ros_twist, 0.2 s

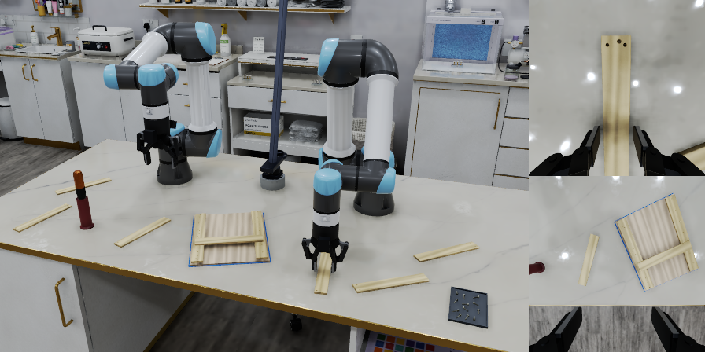R 533 -177 292, 0 0 -100, 0 100 0, 85. L 539 350 34, -1 0 -100, -15 99 0, 44. Camera 1807 641 905, -85 -32 -41, -34 94 -2

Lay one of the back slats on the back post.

right_twist: {linear: {x: 0.000, y: 0.000, z: 0.000}, angular: {x: 0.00, y: 0.00, z: 0.00}}
right_gripper: {position: 0.085}
left_twist: {linear: {x: 0.007, y: -0.001, z: -0.030}, angular: {x: -0.01, y: -0.01, z: 0.01}}
left_gripper: {position: 0.044}
